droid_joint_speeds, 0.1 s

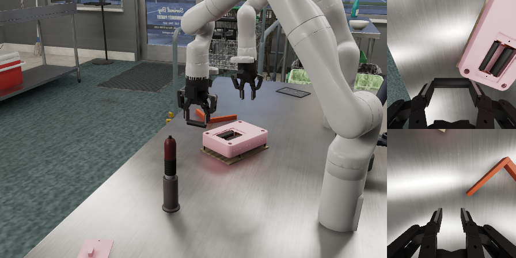R joints -4 27 -13 115 5 44 71, 413 -278 114, -9 3 -100, 99 -11 -9, 36. L joints 29 40 -1 85 0 55 68, 519 64 123, 1 -1 -100, -99 15 -1, 66. Camera 152 1186 579, 29 -87 -39, -95 -32 0

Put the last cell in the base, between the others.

[-0.32, -0.02, 0.24, 0.04, -0.09, 0.05, -0.10, 0.62, 0.19, -0.12, 0.16, 0.20, -0.12, -0.09, -0.65, 0.26]
